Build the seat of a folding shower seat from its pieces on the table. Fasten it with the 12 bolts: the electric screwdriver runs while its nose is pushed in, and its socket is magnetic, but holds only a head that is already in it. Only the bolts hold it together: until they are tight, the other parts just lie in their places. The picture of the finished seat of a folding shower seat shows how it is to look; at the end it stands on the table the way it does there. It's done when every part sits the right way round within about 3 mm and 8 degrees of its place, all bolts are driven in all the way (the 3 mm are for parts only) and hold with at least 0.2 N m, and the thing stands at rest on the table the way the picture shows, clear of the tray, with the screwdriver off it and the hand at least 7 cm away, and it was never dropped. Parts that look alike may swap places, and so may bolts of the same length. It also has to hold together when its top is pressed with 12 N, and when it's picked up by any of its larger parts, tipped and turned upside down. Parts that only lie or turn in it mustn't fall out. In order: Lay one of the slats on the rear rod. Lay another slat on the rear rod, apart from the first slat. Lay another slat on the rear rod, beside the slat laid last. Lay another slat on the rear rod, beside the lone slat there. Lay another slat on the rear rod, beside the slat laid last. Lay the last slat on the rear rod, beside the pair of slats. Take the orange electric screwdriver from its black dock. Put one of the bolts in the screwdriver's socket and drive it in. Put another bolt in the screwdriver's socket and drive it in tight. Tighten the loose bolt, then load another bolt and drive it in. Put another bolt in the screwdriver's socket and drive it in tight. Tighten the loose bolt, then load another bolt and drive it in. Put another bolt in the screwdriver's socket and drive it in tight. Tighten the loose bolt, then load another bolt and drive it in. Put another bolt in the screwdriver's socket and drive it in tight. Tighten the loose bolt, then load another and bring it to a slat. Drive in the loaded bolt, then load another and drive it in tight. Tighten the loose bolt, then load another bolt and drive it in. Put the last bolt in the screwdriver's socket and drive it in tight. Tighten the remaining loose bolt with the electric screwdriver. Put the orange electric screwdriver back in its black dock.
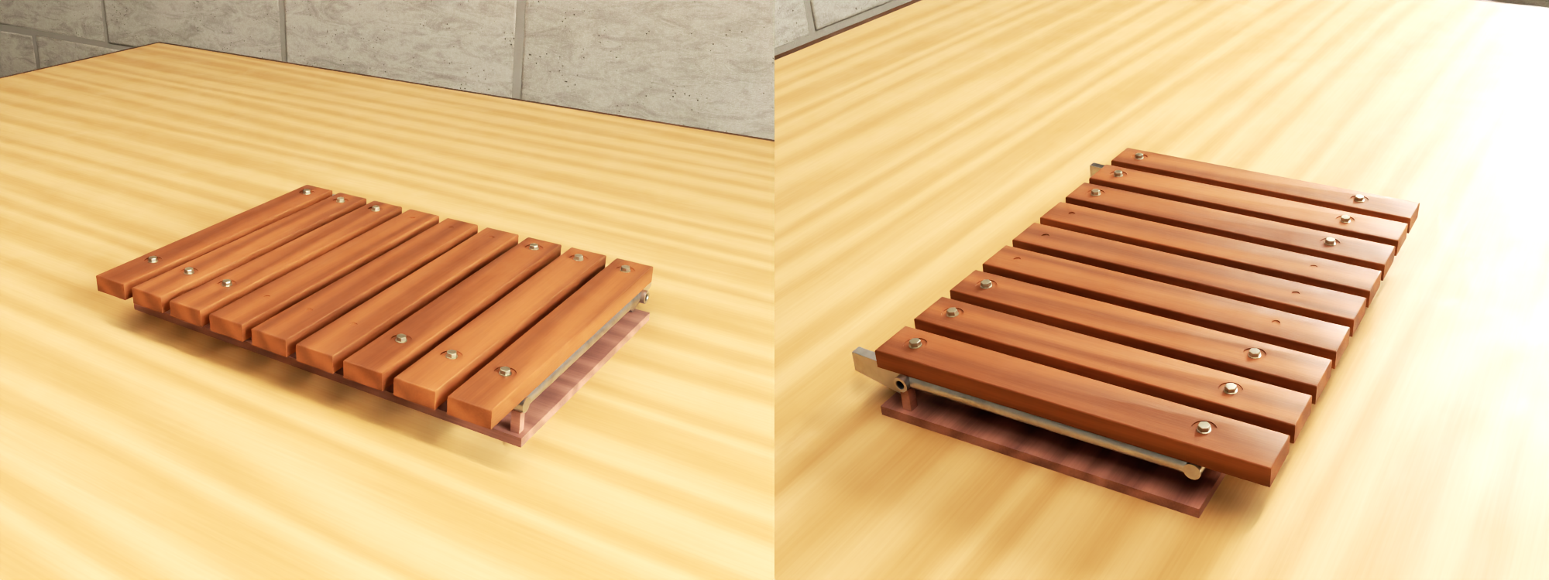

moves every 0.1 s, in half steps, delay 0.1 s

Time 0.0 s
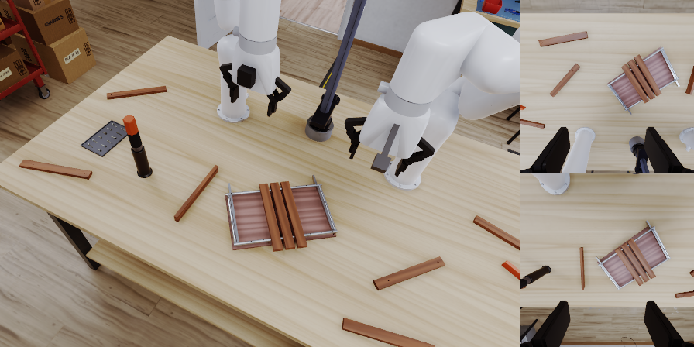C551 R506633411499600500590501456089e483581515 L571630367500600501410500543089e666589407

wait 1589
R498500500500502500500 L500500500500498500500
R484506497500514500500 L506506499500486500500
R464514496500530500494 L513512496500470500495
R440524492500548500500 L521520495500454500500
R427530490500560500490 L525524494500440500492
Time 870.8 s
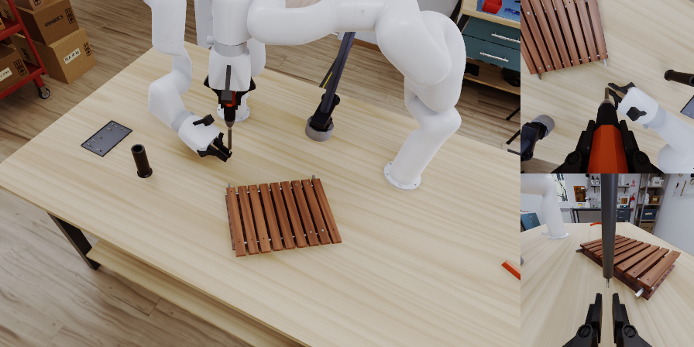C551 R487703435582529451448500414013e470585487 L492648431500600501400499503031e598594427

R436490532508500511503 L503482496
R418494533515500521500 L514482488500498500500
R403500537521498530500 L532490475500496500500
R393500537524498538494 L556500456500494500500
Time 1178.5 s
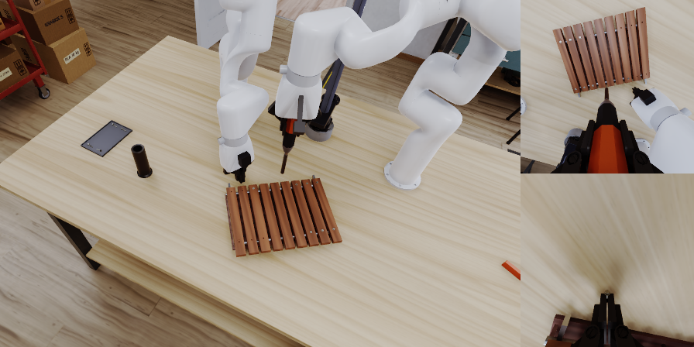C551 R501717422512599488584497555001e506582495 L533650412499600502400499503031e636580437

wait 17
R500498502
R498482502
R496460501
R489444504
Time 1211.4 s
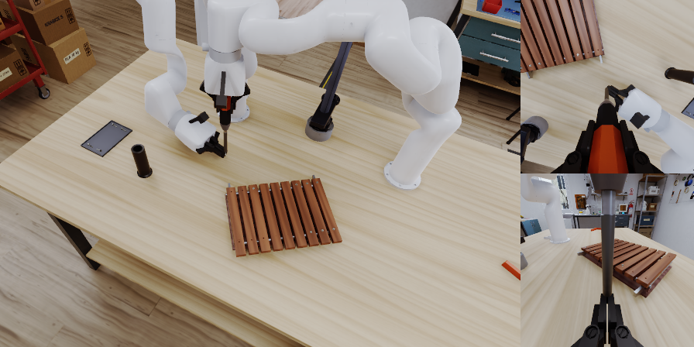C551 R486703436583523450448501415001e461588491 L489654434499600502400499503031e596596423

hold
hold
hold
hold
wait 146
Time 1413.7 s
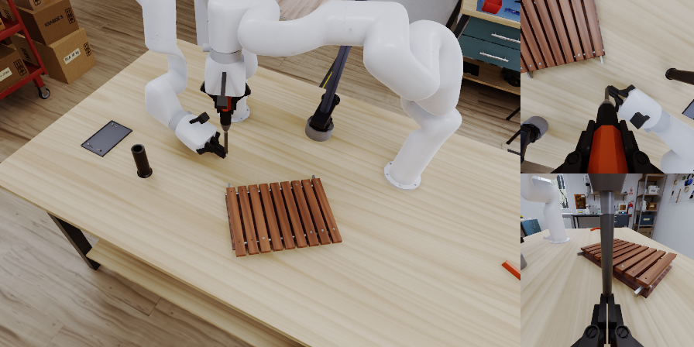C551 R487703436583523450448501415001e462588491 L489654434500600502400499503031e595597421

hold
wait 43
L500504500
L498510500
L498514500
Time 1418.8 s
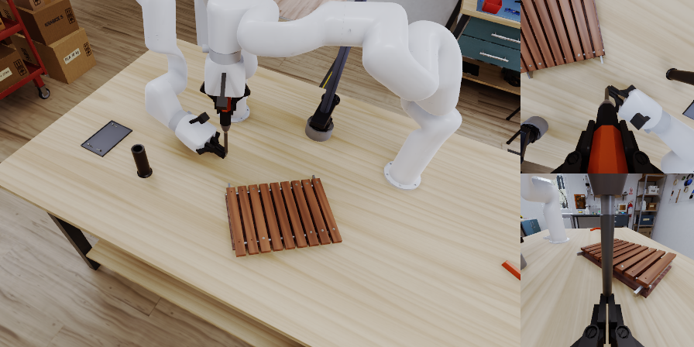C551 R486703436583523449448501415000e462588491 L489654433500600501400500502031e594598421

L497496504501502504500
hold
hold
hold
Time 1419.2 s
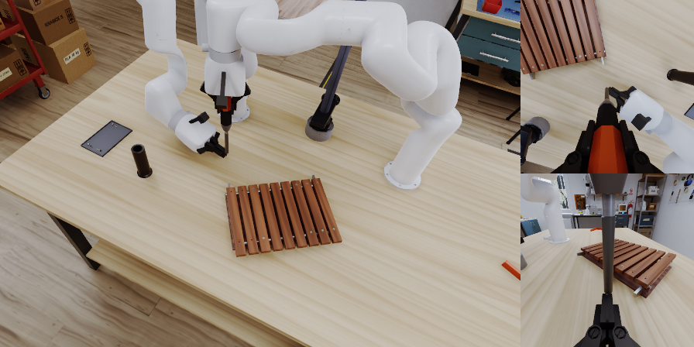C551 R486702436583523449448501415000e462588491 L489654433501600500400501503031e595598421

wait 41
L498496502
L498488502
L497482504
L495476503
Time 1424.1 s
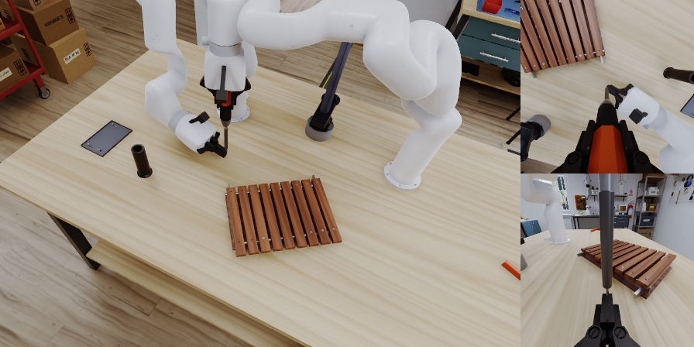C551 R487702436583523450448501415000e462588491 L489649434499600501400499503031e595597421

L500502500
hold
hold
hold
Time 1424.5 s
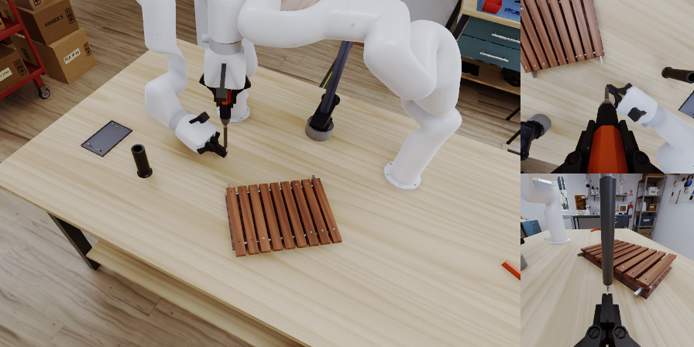C551 R487702436583523450448501415000e462588491 L489650434500600501400500503031e594597421

hold
hold
hold
hold
L500492502
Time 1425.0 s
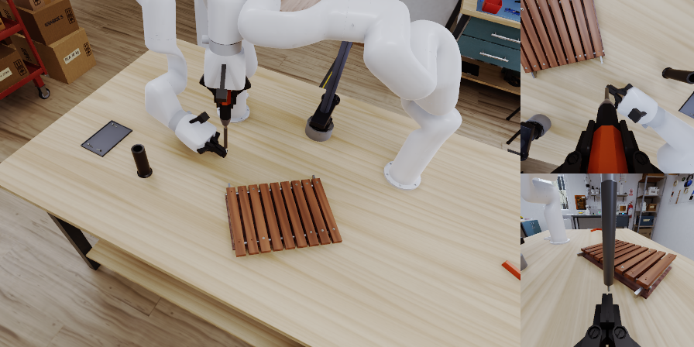C551 R487702436583523449448501415000e462588491 L489649434499600501400499503031e595597421

L502488502
L502484500
L500488500
L498492500
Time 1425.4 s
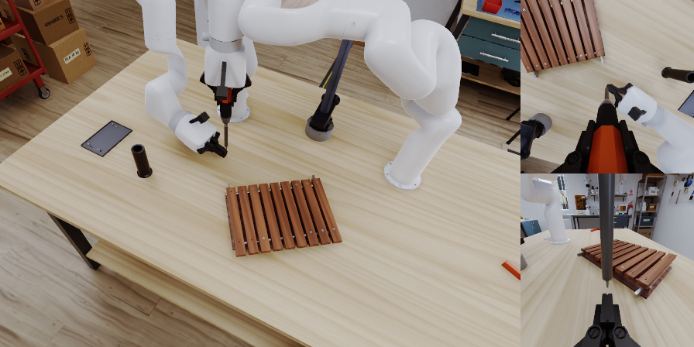C551 R487702436583523449448501415000e462588491 L489647434499600501400499503031e594597422

hold
hold
hold
hold
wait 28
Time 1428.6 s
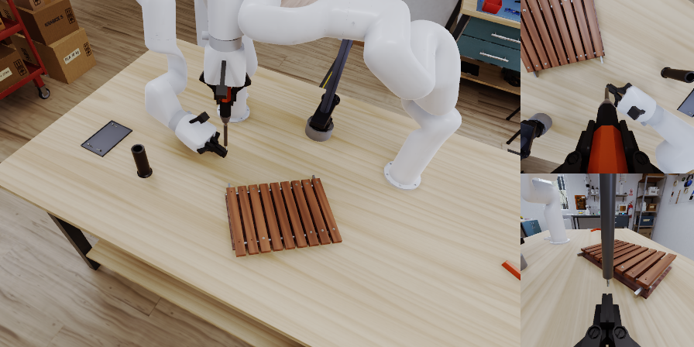C551 R487702436583523449448501415000e462588491 L489647434499600501400499503031e594598422

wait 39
R500500500500500500514
R500500500500500500513
hold
hold
hold
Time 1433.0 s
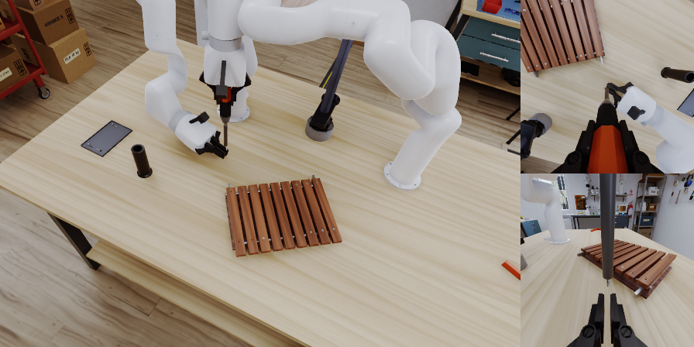C551 R487702436583523449448501415013e462588491 L489647434499600501400499503031e594598422

R489496508
R470490521
R449490528512504498500 L500490500
R443492527527508494503 L502482498
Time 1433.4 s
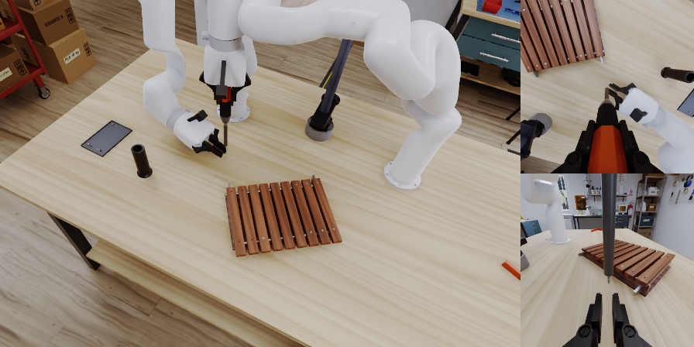C551 R482701439583523449448502415013e462587493 L489647434499600501400499503031e594598422

R431496527548516492503 L504480487
R428500529569524487503 L509490469500498500500
R422502530579530487495 L514500441
R424502532581532487494 L521508422500496500500
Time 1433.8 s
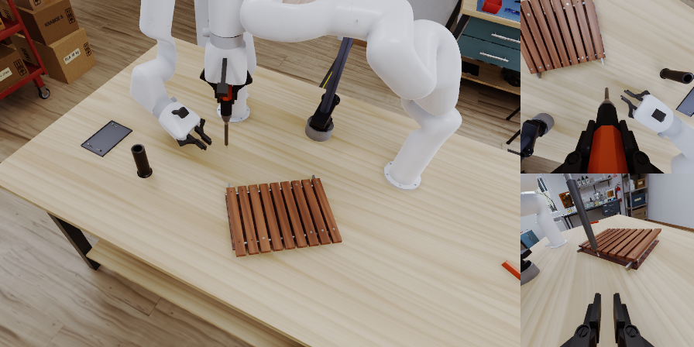C551 R468700444578538450438537431016e469584497 L490644429499600501400499502031e596596420

R422500532579534487500 L527510411
R420500531577538488500 L530508406500496500500
R420500531575544490500 L531510400502496500500
R422500532572548492500 L531510396502496500500
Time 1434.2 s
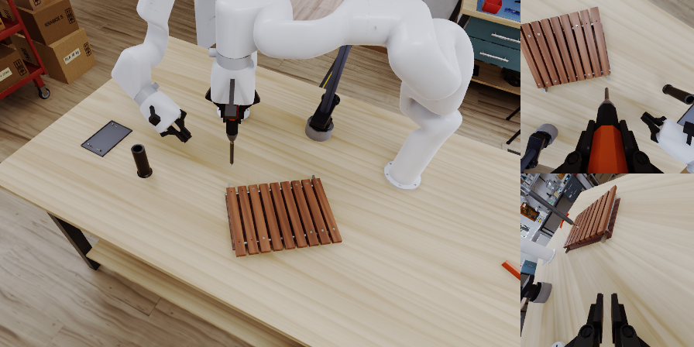C551 R452700451570558457431569481010e474582499 L496646411499600501400499500031e604593415

R422500532572550494500 L531510396500496500500
R422502532569554497500 L529508399500496500500
R422502530565558500500 L528508401500496500500
R422502530563560500500 L529510397
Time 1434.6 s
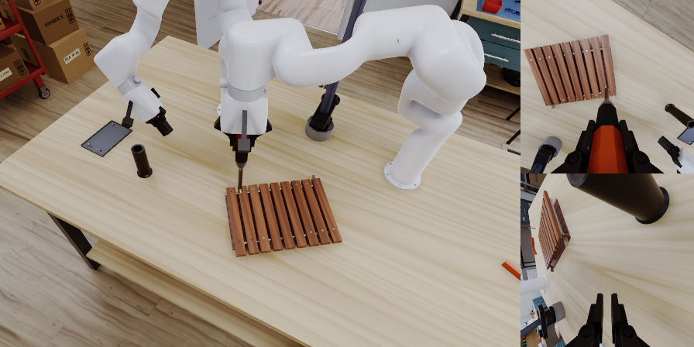C551 R437700457559573466436568535010e476582500 L502649392499600502400499498031e607592412

R420500531560564504500 L531512398500496500500
R420500533560566506503 L530512406500496500500
R420500533555570509503 L523512423500496500500
R422502532551570512503 L515516444
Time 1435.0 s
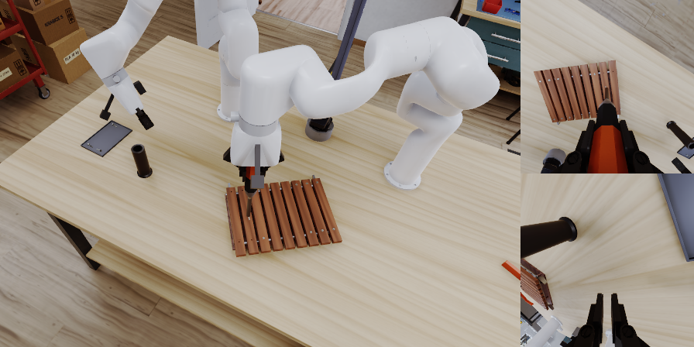C551 R420700463544587478463540584010e475582500 L509651371499600502400499495031e609592407

R420502533548572516497 L507522469
R422502530544574517500 L504528487498498500500
R422500530541574519500 L500522498
R424500532539574521500
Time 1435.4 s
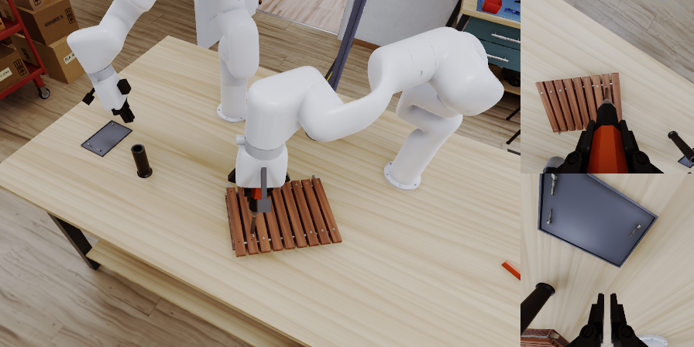C551 R401701470524597493518503598008e472583498 L511657363499600502400499493031e610594404

R439510526531560519500 L498496498500500500500
R456524521522544514500
R478538511513524506500 L500500502
R493540503506508503500
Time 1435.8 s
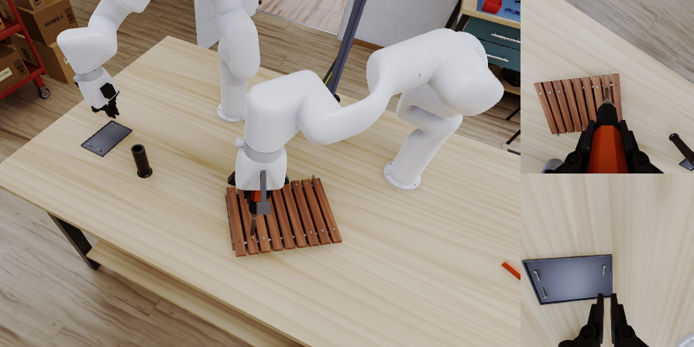C551 R390703475513599505553489584008e468584496 L511657363499600502400499493031e609594404

R502532500
hold
hold
R502500500
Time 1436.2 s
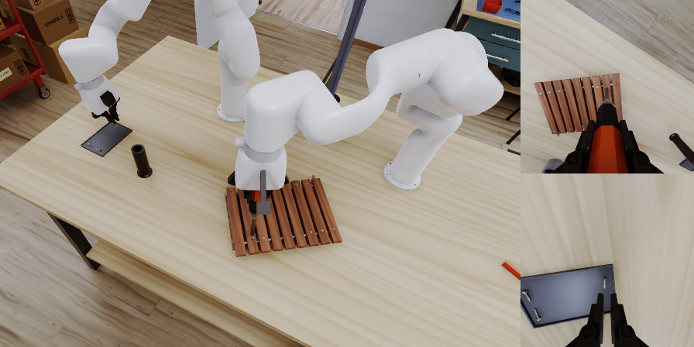C551 R389709475512599507556488582008e464586494 L511657363499600502400499494031e609594404

hold
hold
hold
hold
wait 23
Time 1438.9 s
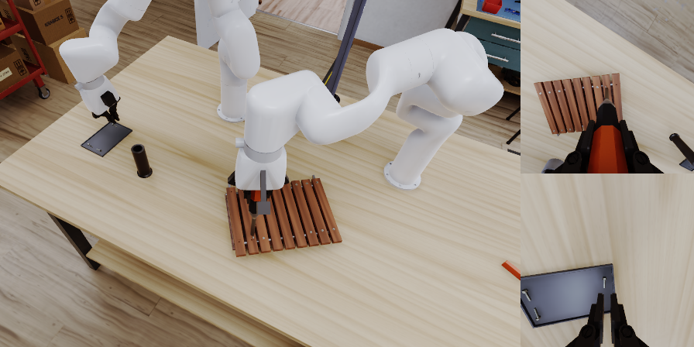C551 R389709475512599507556488582008e464586494 L511657363499600502400499494031e610594404

hold
hold
hold
hold
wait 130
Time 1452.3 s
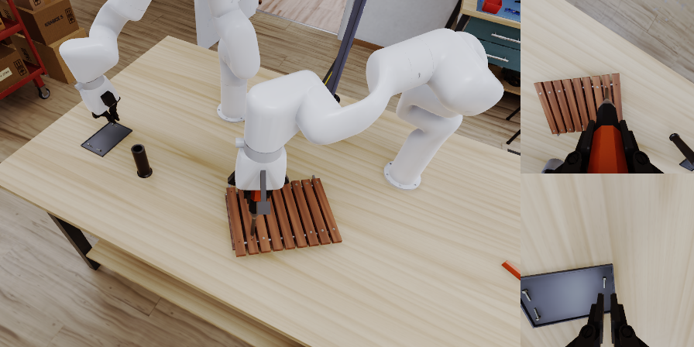C551 R389709475512599507556488582008e464586494 L511657363499600502400499494031e609594404

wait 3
L503498492
L510498477
L517498458
L521498449
L521496449
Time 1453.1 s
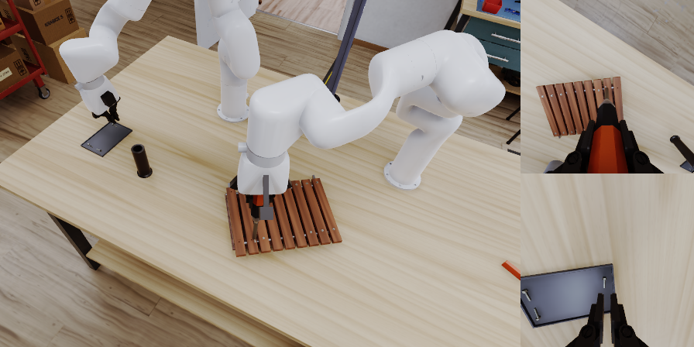C551 R389709475512599507556488582008e464586494 L513657359499600502400499494031e610594403

L521496449
L521500449
L520506455
L513510468
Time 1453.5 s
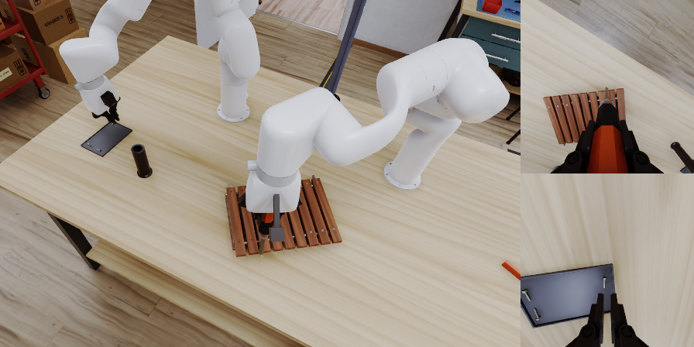C551 R389709475512599507556488582008e464586494 L518658347499600502400499493031e611596399

L508514479
L504524488
L500530498
L500530500
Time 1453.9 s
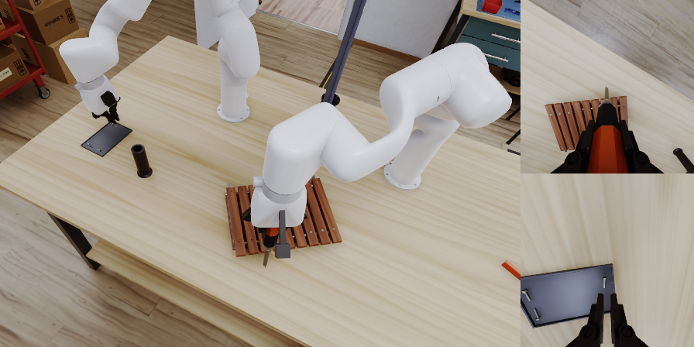C551 R389709475512599507556488582008e464586494 L519662343499600502400499494031e611597397

L500528500
L500522500
L500512500
hold
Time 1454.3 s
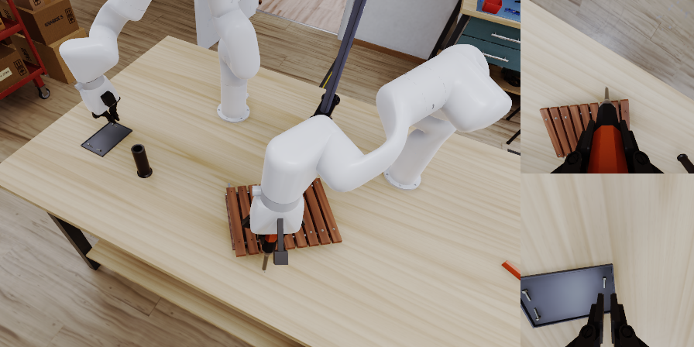C551 R389709475512599507556488582008e464586494 L519667343499600502400499494031e611597397

hold
hold
hold
hold
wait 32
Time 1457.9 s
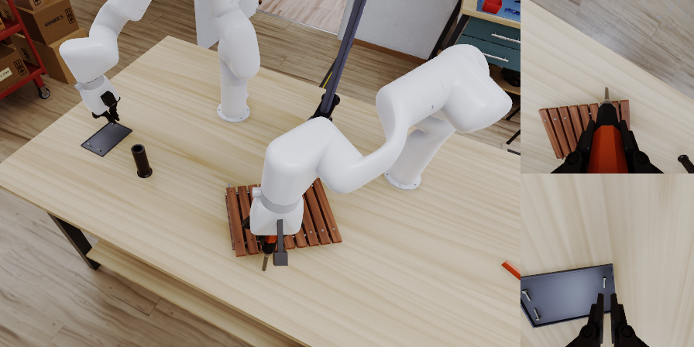C551 R389709475512599507556488582008e464586494 L519668343499600502400499494031e611597397

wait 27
L502500500
L502504500
L502506498
L502506498
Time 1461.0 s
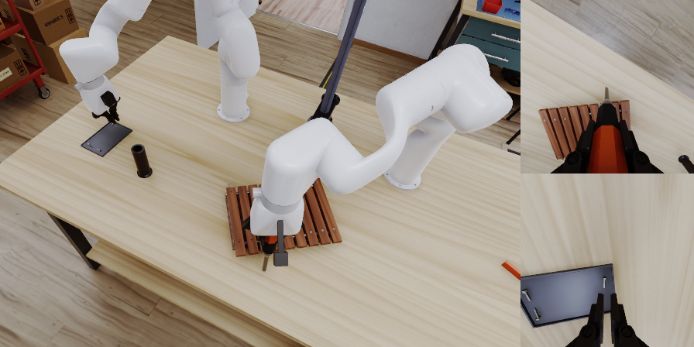C551 R389709475512599507556488582008e464586494 L519669343499600502400499494031e611597397

L502506498
L502506498
L500504498
hold
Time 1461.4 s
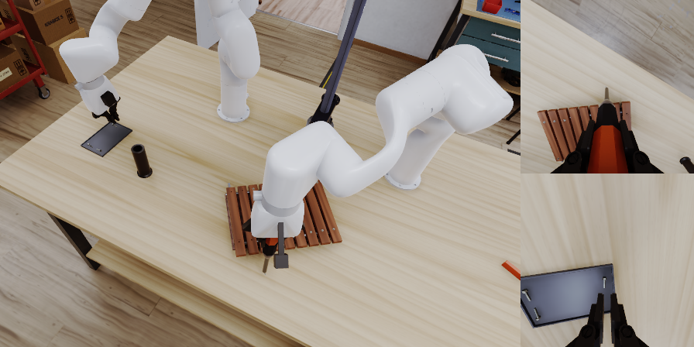C551 R389709475512599507556488582008e464586494 L520670342499600502400499494031e611597397

L500502500
hold
L502502500
L502500498
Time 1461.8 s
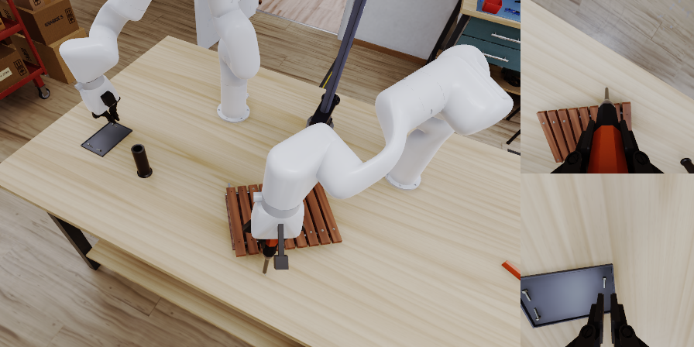C551 R389709475512599507556488582008e464586494 L520671342499600502400499494031e611597397

L504500499
L504502499
hold
L502502498
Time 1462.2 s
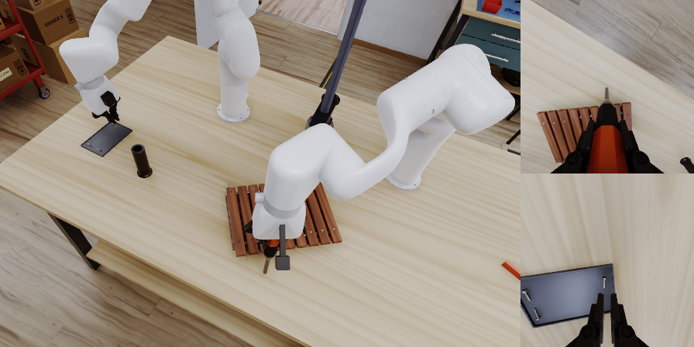C551 R389709475512599507556488582008e464586494 L521671342499600502400499493031e612597397

hold
L502502500
hold
hold
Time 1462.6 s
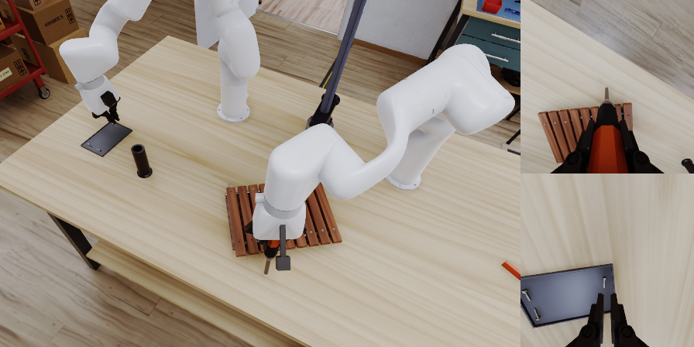C551 R389709475512599507556488582008e464586494 L521671342499600502400499494031e612597397

hold
hold
hold
hold
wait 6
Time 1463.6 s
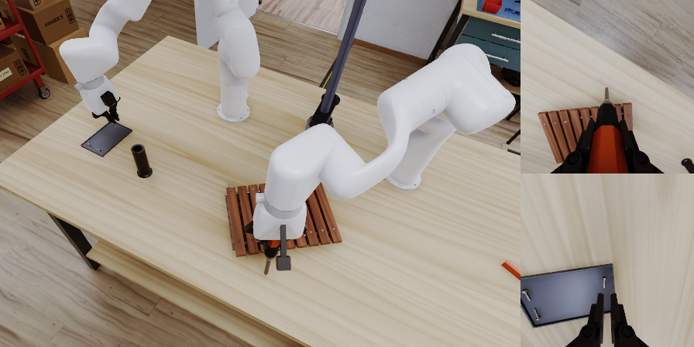C551 R389709475512599507556488582008e464586494 L521671342499600502400499494031e612596397

hold
hold
hold
hold
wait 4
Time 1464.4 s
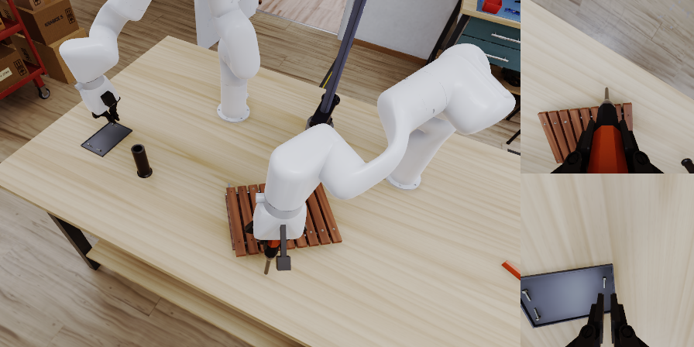C551 R389709475512599507556488582008e464586494 L521671342499600502400499494031e612596397

hold
hold
hold
hold
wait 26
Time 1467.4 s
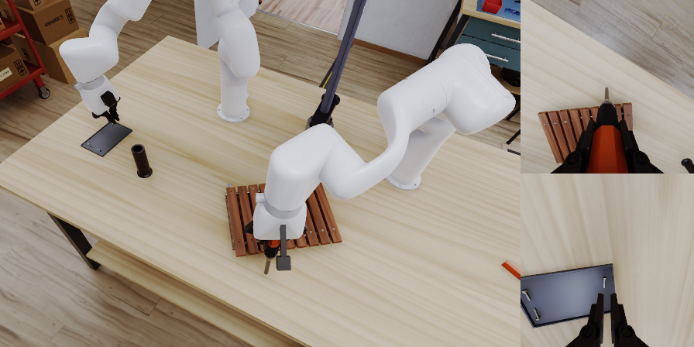C551 R389709475512599507556488582008e464586494 L521671342499600502400499494031e612596397

hold
hold
hold
hold
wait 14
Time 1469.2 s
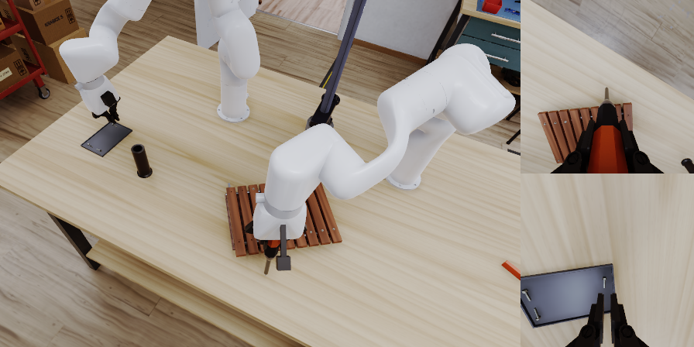C551 R389709475512599507556488582008e464586494 L521671342499600502400499494031e612596397

hold
hold
L500496500
L500486498
L500468498
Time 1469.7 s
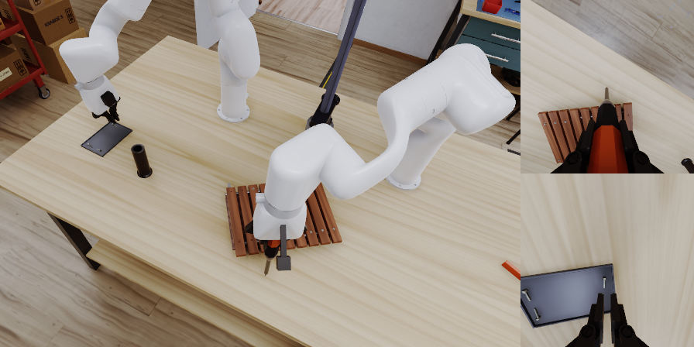C551 R389709475512599507556488582008e464586494 L521671342499600502400500494031e612596397

L498448498
L498436502
L499434504
L493440515
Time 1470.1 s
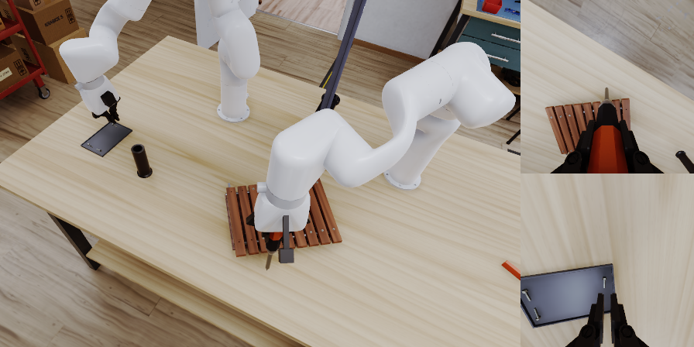C551 R389709475512599507556488582008e464586494 L521659342499600502400499493031e612596398

L482458538
L467476566
L458488582
L460494581
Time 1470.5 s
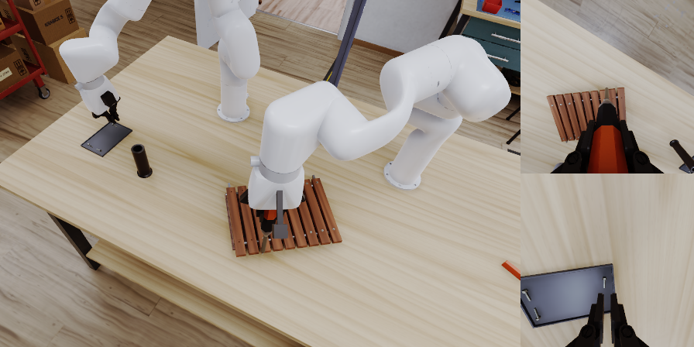C551 R389709475512599507556488582008e464586494 L516653351499600502400499493031e611595400

L469504564
L484514536500500500500
L493524517
L497524506
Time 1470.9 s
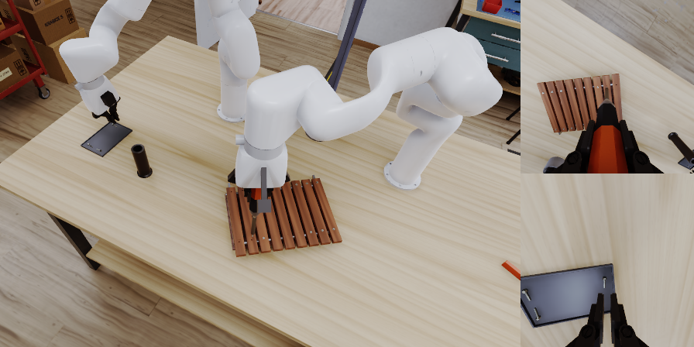C551 R389709475512599507556488582008e464586494 L511656363499600502400499494031e609594404

L500512500
hold
hold
hold
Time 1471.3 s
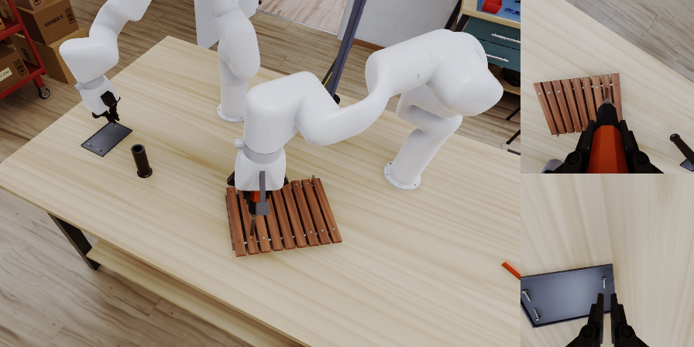C551 R389709475512599507556488582008e464586494 L510658363499600502400499494031e609594404

hold
hold
hold
hold
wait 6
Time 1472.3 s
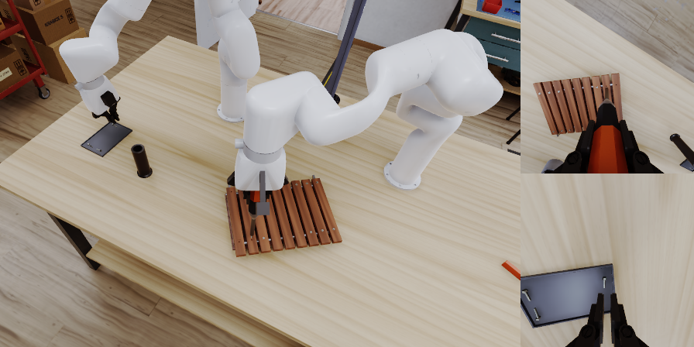C551 R389709475512599507556488582008e464586494 L510658363499600502400499494031e609594404

hold
hold
hold
hold
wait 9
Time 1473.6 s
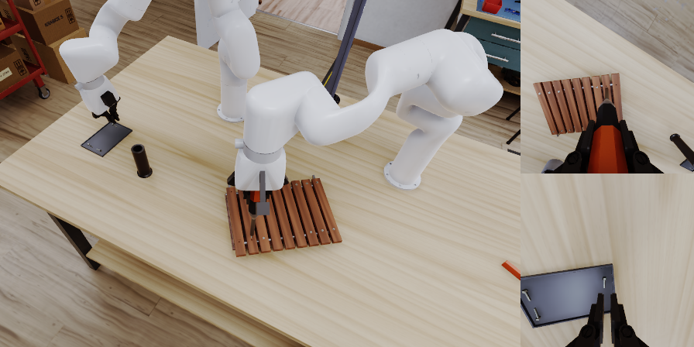C551 R389709475512599507556488582008e464586494 L510658363499600502400499494031e609594404

hold
hold
hold
hold
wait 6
